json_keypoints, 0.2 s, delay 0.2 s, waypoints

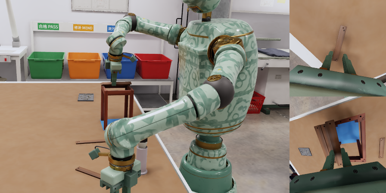R 443 -191 219, 2 -28 -96, -5 96 -28, 22. L 497 553 58, 0 0 -100, -77 -64 0, 32. Base. Camera 603 1286 588, -20 -94 -28, -98 20 5
{"right": {"points": [441.1, -157.5, 334.1, 444.0, -210.6, 224.5, 441.9, -170.6, 213.0]}, "left": {"points": [497.2, 552.6, 177.6, 477.5, 535.9, 57.6, 517.1, 569.1, 57.6]}, "base": [0.0, 0.0, 0.000]}

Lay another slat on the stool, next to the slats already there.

{"right": {"points": [440.9, -157.6, 326.1, 443.9, -208.0, 215.7, 442.0, -173.3, 205.8]}, "left": {"points": [497.5, 552.7, 177.8, 477.8, 535.4, 57.9, 517.0, 569.0, 57.7]}, "base": [0.0, 0.6, 0.000]}
